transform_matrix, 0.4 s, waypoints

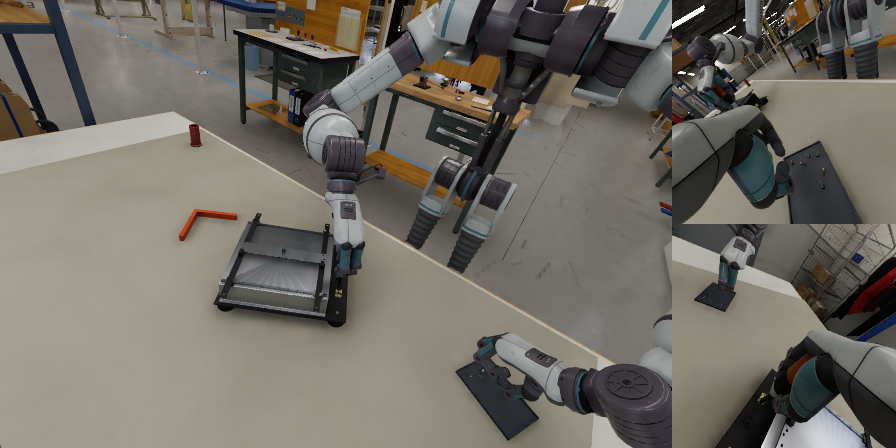R 593 -90 128, 0 0 -100, 71 71 0, 21, tips 21 34 153, 34 77 154, 9 73 154. L 561 290 57, -5 -15 -99, 33 93 -16, 1, tips 24 -43 133, 27 -75 135, 8 -54 93. Base. Camera 1074 167 652, -68 -42 -60, -61 78 15
right matrix: -0.709 0.706 0.003 0.593 0.706 0.709 -0.005 -0.090 -0.005 -0.001 -1.000 0.128; gripper: 0.021; thumb: 0.021 0.034 0.153; index: 0.034 0.077 0.154; middle: 0.009 0.073 0.154
left matrix: -0.943 0.328 -0.052 0.561 0.332 0.931 -0.151 0.290 -0.001 -0.159 -0.987 0.057; gripper: 0.001; thumb: 0.024 -0.043 0.133; index: 0.027 -0.075 0.135; middle: 0.008 -0.054 0.093
base: 0.000 0.000 0.000

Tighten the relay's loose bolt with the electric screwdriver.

right matrix: -0.709 0.705 0.004 0.593 0.705 0.709 -0.005 -0.090 -0.007 -0.001 -1.000 0.126; gripper: 0.006; thumb: 0.025 0.058 0.146; index: 0.031 0.061 0.148; middle: 0.009 0.069 0.152
left matrix: -0.943 0.328 -0.052 0.561 0.332 0.931 -0.151 0.290 -0.001 -0.160 -0.987 0.056; gripper: 0.002; thumb: 0.025 -0.043 0.133; middle: 0.009 -0.054 0.093
